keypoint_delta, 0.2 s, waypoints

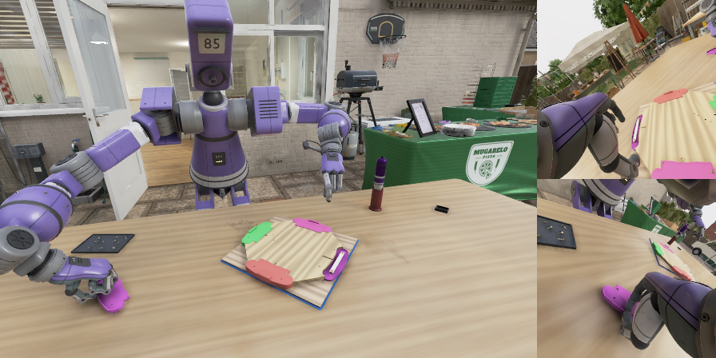R -419 464 445, -2 100 -1, 77 2 64, 0, tips 18 38 106, 19 52 106, 7 45 63, -10 43 56. L 168 322 669, -4 97 -26, 11 26 96, 42, tips 15 -8 118, 15 -86 118, 6 -44 74, -10 -40 66. Base. Camera 464, -1 36 93, 100 3 0

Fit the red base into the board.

R500482500500500500500500500t502516490i503487491m500500500r500500500 L500500500500501504499499495t500500500i500500500m500500500r500500499 B500500500
